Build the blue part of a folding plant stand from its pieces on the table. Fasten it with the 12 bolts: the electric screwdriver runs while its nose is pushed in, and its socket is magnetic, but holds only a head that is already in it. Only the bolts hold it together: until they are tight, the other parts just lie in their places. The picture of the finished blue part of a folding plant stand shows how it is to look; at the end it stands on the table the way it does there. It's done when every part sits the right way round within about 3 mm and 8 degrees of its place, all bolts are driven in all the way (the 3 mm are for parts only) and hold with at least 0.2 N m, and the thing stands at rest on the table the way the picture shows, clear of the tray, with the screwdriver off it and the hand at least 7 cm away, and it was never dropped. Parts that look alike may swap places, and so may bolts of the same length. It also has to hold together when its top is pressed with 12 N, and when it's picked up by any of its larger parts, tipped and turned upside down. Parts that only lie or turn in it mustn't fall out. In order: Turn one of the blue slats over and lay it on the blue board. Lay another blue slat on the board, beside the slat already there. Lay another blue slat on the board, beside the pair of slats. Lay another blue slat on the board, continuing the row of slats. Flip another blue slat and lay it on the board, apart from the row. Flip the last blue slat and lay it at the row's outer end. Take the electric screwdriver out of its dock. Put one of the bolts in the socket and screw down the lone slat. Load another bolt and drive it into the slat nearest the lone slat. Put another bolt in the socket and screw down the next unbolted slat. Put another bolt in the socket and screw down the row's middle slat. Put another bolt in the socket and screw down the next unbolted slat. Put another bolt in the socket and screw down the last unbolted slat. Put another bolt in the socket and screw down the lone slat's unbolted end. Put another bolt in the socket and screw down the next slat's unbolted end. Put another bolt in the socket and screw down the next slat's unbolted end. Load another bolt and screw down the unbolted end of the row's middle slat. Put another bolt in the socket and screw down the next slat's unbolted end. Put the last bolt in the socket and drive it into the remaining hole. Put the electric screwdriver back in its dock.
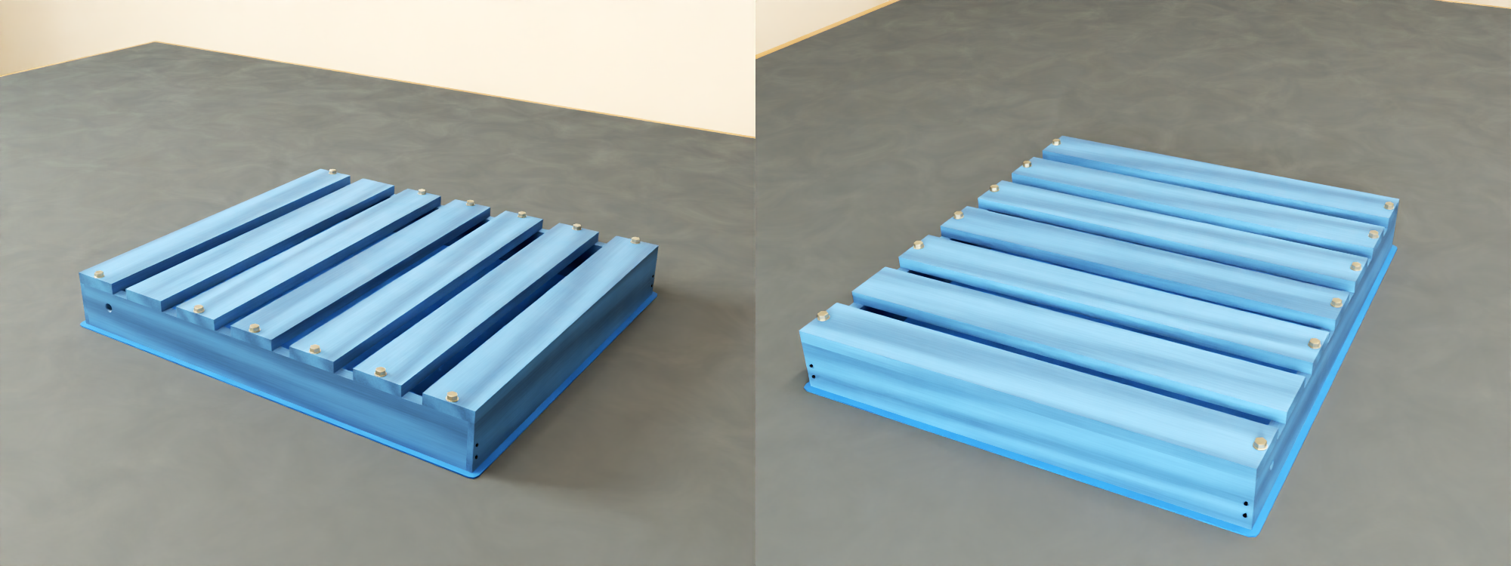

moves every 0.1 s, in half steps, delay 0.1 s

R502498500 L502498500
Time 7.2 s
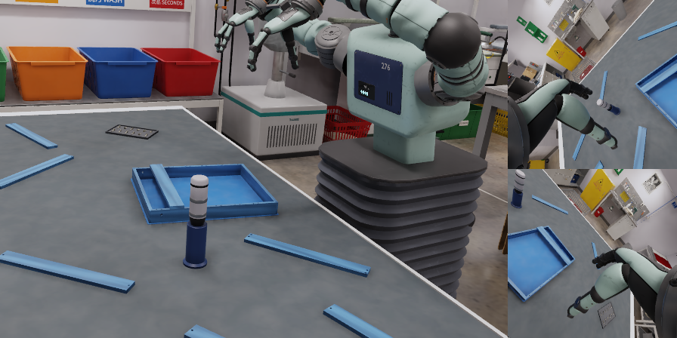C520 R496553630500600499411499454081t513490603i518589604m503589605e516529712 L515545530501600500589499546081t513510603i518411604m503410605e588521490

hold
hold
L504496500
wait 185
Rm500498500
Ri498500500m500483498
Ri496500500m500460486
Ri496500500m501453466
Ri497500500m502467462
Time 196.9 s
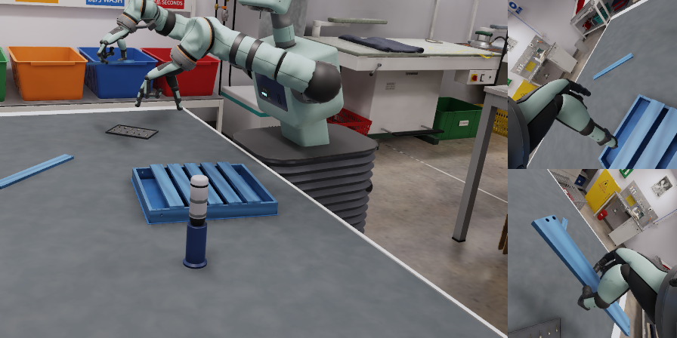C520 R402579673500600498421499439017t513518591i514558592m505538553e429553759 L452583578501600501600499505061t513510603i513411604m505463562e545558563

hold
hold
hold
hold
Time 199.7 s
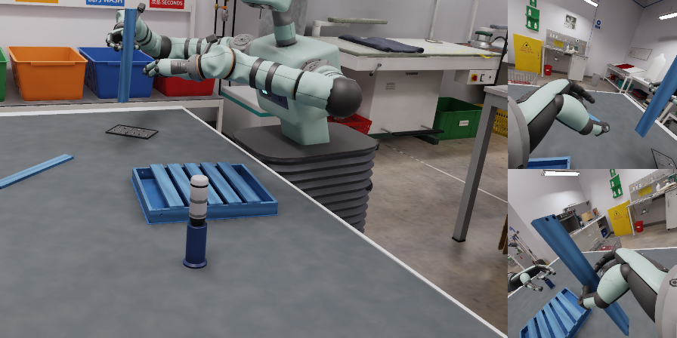C520 R421561643563528428424501435017t514518591i515557591m505538553e426580755 L445568606446539575583510555029t512489605i513432605m505463562e558567561

R522486476472498478500 L498486532532488514500
R518486478476498480500 L496486532532488514500
R514488484482500486500 L494486530530488512500
R510492490490500492500 L490486530526490512500
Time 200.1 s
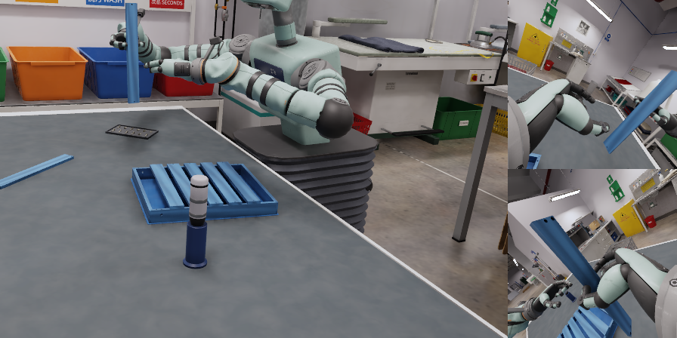C520 R425558637567504425425500433017t514518591i515557591m505538553e427587750 L444565612437514576577504563029t512489605i513432605m505463562e552585562

R506494496494500496500 L486488536518494510500
L480492538512496506500
L474496538506496504500
L468496538502498502500
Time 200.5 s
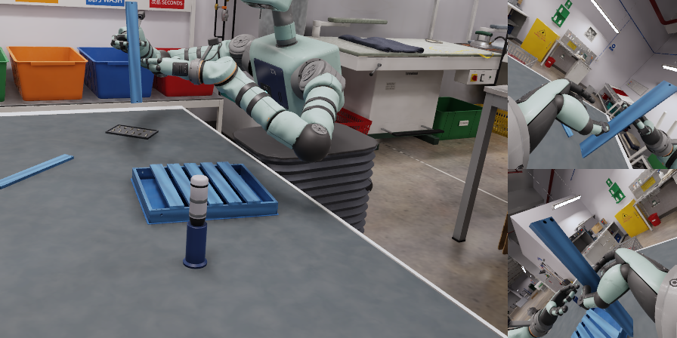C520 R426557636567499425425500433017t514518591i515557591m505538553e427589749 L440562619433501574574501567029t512489605i513432605m505463562e540597567

L470496536
L476498532
L482496522
L490496514
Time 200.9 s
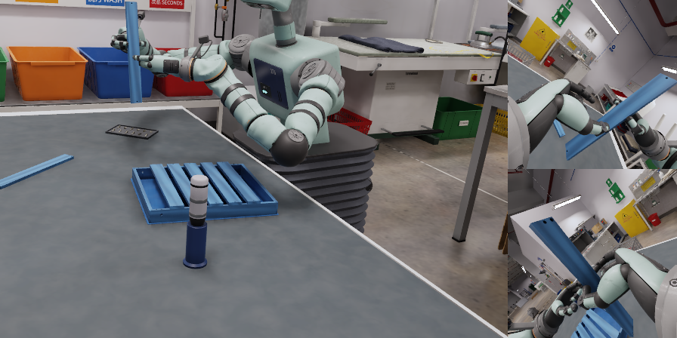C520 R425557636567499425425500433017t514518591i515557591m505538553e427588749 L433563627432500574574501568029t512489605i513432605m505463562e530600572

L496498508
hold
hold
L504496502
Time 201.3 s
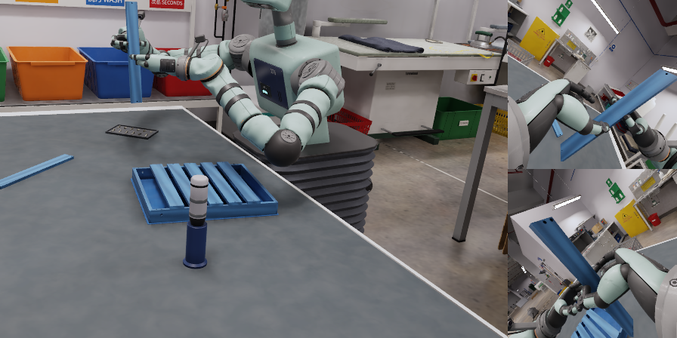C520 R425557636567499425425500433017t514518591i515557591m505538553e427588749 L432563628432500574574501568029t512489605i513432605m505463562e529601572

hold
hold
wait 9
L500496502500500498500
L496496506496500496500
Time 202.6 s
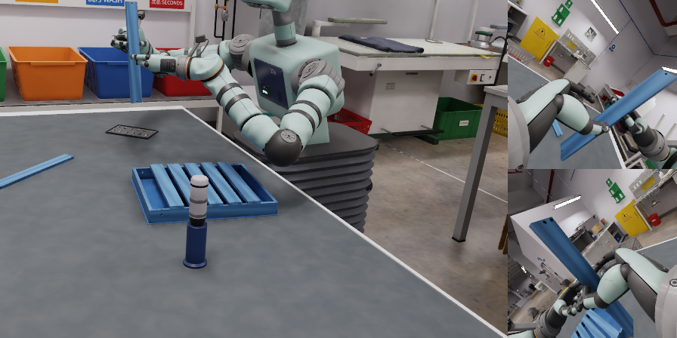C520 R426557636567499425425500433017t514518591i515557591m505538553e427589749 L432562628432501574574500568029t512489605i513432605m505463562e529600572

L492494514492502496500
L488492520488502492500
L484490524486500490500
L482490524486500492500e472464508
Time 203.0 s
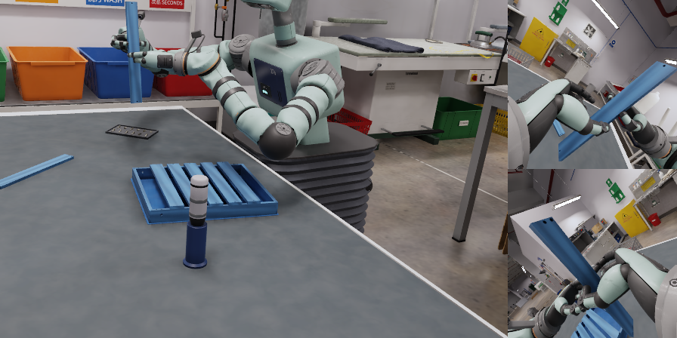C520 R425557636567499425425500433017t514518591i515557591m505538553e427588749 L429562632433511574574501567029t512489605i513432605m505463562e523595573

L486492520490500494500
R504496502 L492496516494500496500
L494500510
L496496504
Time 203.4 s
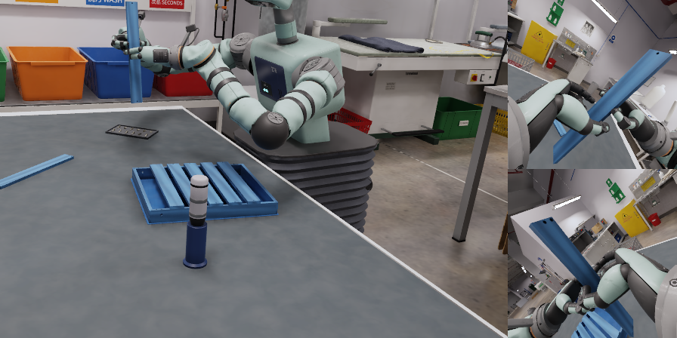C520 R426557636567499425425500433017t514518591i515557591m505538553e428588749 L426562635434516573574503567029t512489605i513432605m505463562e519591574

L498496504
hold
hold
hold
hold
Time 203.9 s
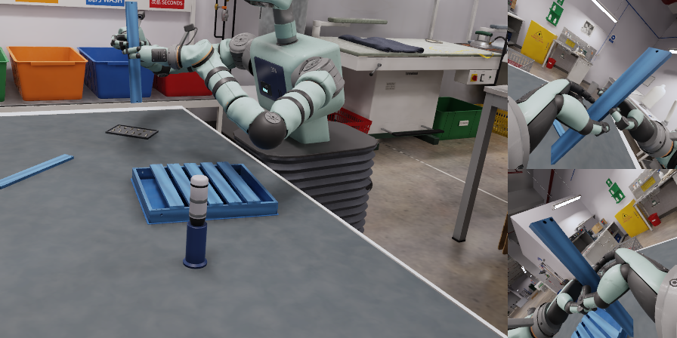C520 R426557636567499425425500433017t514518591i515557591m505538553e428588750 L425562636434516573574503567029t512489605i513432605m505463562e519591575

Lt501495500i500503500
Lt501490500i500509500
Lt500487500i500512500
Lt500492500
Lt500495499i500504499
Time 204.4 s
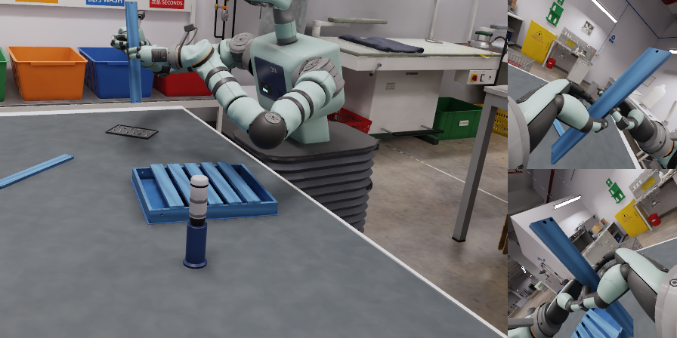C520 R425557636567499425425500433017t514518591i515557591m505538553e428588750 L425562636434516573574503567017t513481605i513440606m505463562e519591575

Lt501491497i501507498m500500497
Lt501490497i501509498
Lt500488497i501511498
Lm500500497
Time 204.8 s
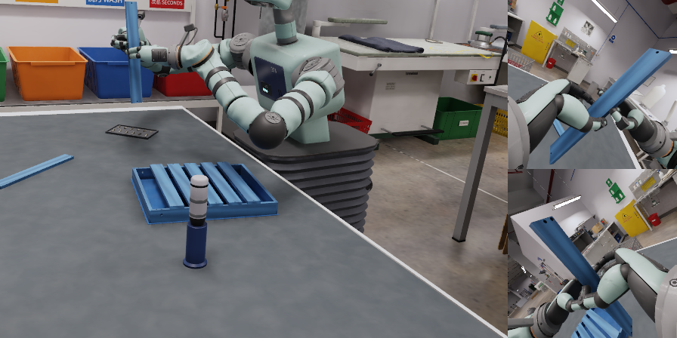C520 R425557636567499425425500433017t514518591i515557591m505538553e428588750 L425562636434516573574503567016t513480605i513440605m505463559e519591575

hold
Lt501489498m500500497
Rt500504498i501494498 Lm500500497
Rt500502499i500497499
Rt500499500i500501500 Lm500500498
Rt500498500 Lm500500498
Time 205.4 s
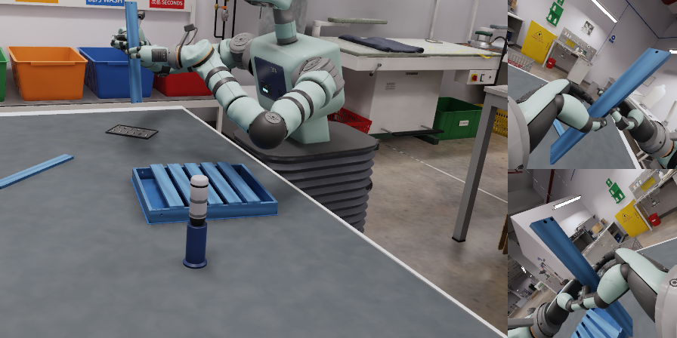C520 R425557636567499425425500433017t514518591i514558592m505538553e428588750 L425562636434516573574503567016t513480605i512440606m505463555e519591575

Rt500497500i500501500 Lm500499498
Rt500497500i500502500
Rt499495500i499506500m500500501
Rt498495500i499508500m500499504
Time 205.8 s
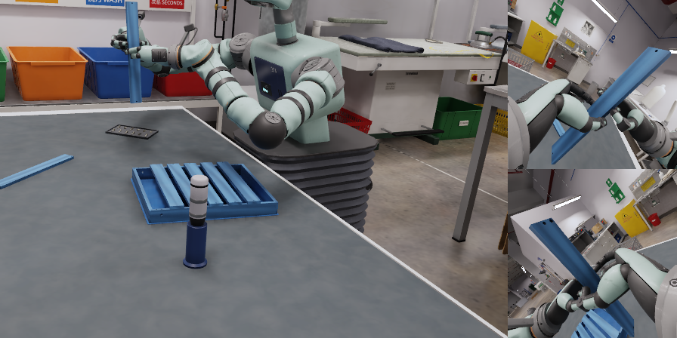C520 R425557636567499425425500433022t513515591i514561592m505538553e428588750 L425562636434516573574503567017t513480605i512440606m505462553e519591575

Rm500500505
Rt499499499m500500505
Rm500500505
Rt501500500m500499504
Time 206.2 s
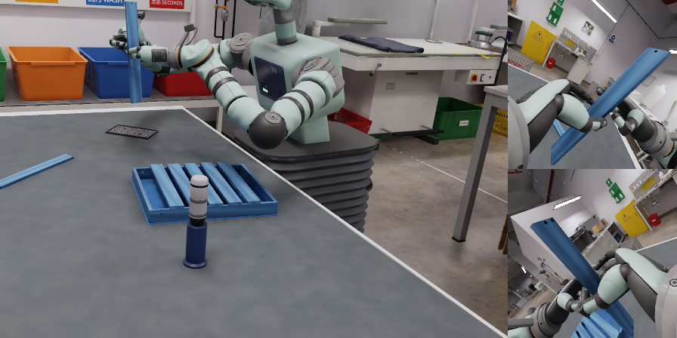C520 R425557636567499425425500433029t512511591i513568592m505537559e428588750 L425562636434516573574503567017t513480605i512440606m505462553e519591575

Rt501500500
hold
Rm500500501
hold
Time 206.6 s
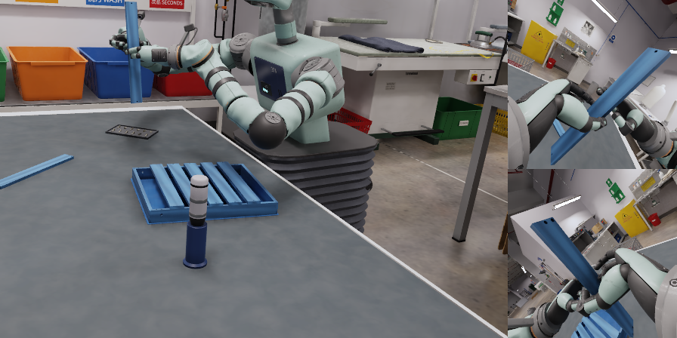C520 R425557636567499425425500433029t513511591i513568592m505536562e428588750 L425562636434516573574503567017t513480605i512440606m505462553e519591575

hold
L504498500
R498496506 L508496494
R492496514 L514494488
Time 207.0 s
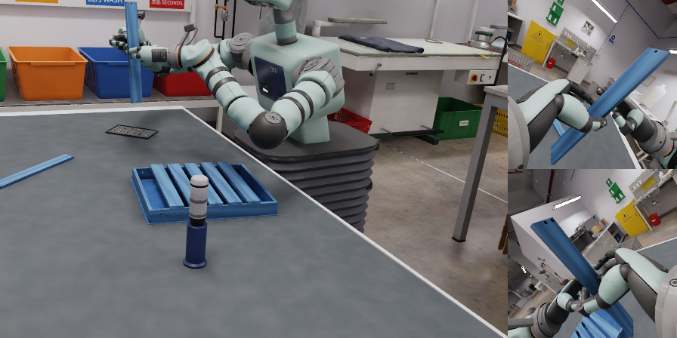C520 R425557636567499425425500433029t513511591i513568592m505537562e428588750 L425562635434516573574503567017t513480605i512440606m505462553e520591574

R484498524 L522494478
R478498532502500502500 L530494466498502498500
R476500538506498506500 L532502458492502494500
R476502542510498512500 L528512452486504492500t500489498
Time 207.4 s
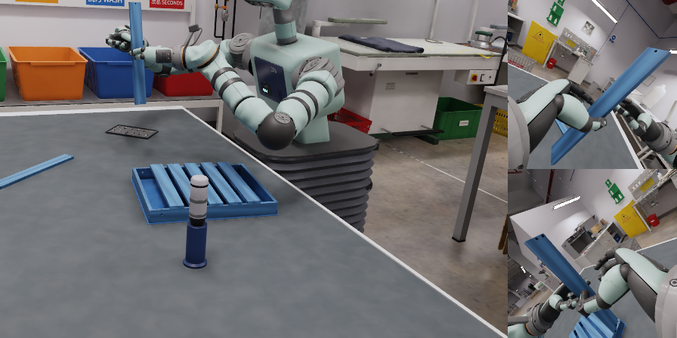C520 R421557642567501425425500433029t513511591i513568592m505537562e429589754 L430562629435518573575502566017t513480605i512440606m505462553e528588569

R482508542516498518500 L522524452480506488500
R488510542520496522500 L518534450474506484500
R490510542522496524500 L514538450470508482500
R492512542524496526500 L512542450470508482500
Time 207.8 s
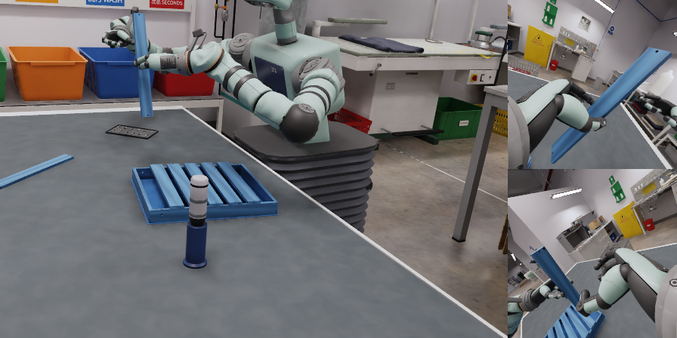C520 R416561652567520428427498432029t513511591i513568592m505537562e429585760 L435569618440537571578506562017t512480605i512440606m505462553e540579564

R494514540526496526500 L514542448470508482500
R494514540524498526500 L514540450468508480500
R494512540524498526500 L512540450468508480500
R494512540524496526500 L512542452470508482500
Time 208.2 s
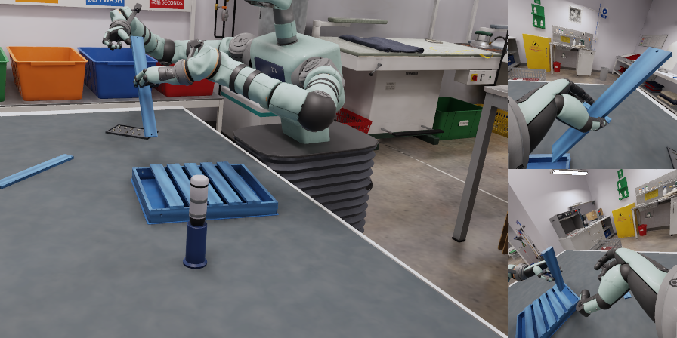C520 R414565661561545435429496430029t513511591i513568592m505537562e430578767 L438580606452561563583508556017t512480605i512440606m505462553e546572562

R494512538524496528500 L512542452470508482500
R494514538526496526500 L512544450468508480500t502489497
R494514538526496526500 L512544452468508482500
R494514538524496526500 L512544454468506482500
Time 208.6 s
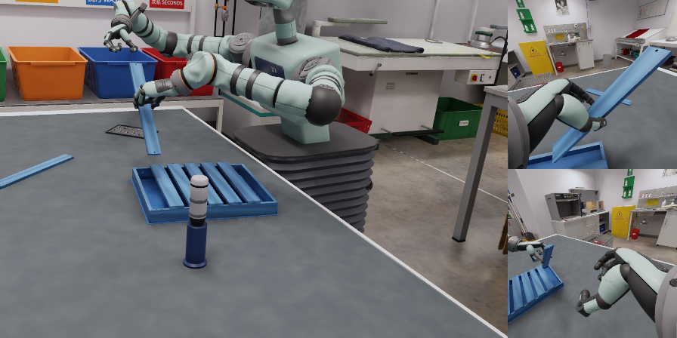C520 R412570670551568448432495427029t513511591i513568592m505537562e431572771 L440591595466580549587508548017t512480605i512440606m505462553e548570562

R496514538524496526500 L512544452470506482500t501490498
R498512540524496526500 L510542452470508482500
R498514538524496526500 L510544452468508480500
R496516538524498526500 L510544454468506482500
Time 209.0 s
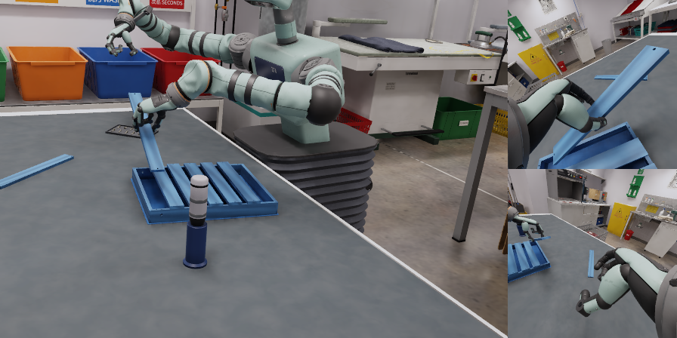C520 R410575680535587465435495424029t513511591i513568592m505537562e433567775 L443604582482594528591505540017t513480605i512440606m505462553e546570562

R496516538524498526500 L510544454470506482500t500489498
R496514538524496526500 L510544456470508482500
R496514538526496526500 L510544460474506484500
R496514536524496526500 L508544468478504488500
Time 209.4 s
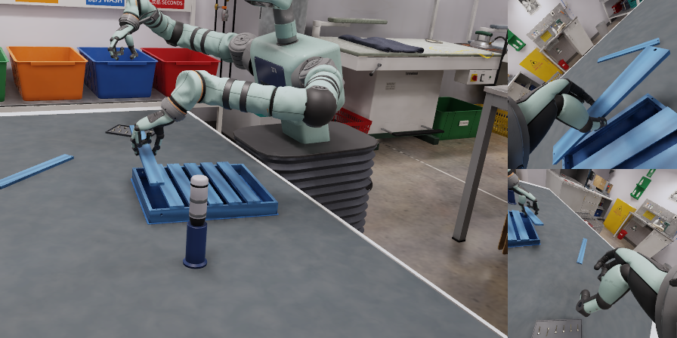C520 R408579688519596480437496422029t513511591i513568592m505537562e436563779 L446614572495599509594501535017t512480605i512440606m505462553e544572562

R496514532522498522500 L506540480484504492500
R498512530518498520500 L504532490492502496500
R498506522514498514500 L502522496
R500502514508498508500 L502512500
